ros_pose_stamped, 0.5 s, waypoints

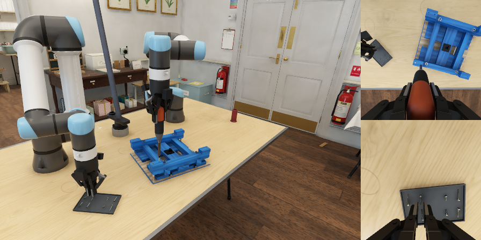R 416 -400 48, 0 1 -100, 84 54 0, 10. L 497 -130 299, -1 0 -100, 0 100 0, 36. Camera 1106 -685 624, -62 69 -38, 73 68 4
right_pose: {position: {x: 0.4163, y: -0.3999, z: 0.0481}, orientation: {x: -0.480, y: -0.877, z: -0.005, w: 0.004}}
right_gripper: {position: 0.0100}
left_pose: {position: {x: 0.4966, y: -0.1296, z: 0.2986}, orientation: {x: -0.001, y: -1.000, z: -0.001, w: 0.003}}
left_gripper: {position: 0.0363}

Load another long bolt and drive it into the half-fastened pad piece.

right_pose: {position: {x: 0.4163, y: -0.3998, z: 0.0481}, orientation: {x: -0.480, y: -0.877, z: -0.005, w: 0.004}}
left_pose: {position: {x: 0.4973, y: -0.1310, z: 0.2872}, orientation: {x: -0.001, y: -1.000, z: -0.001, w: 0.003}}
left_gripper: {position: 0.0009}
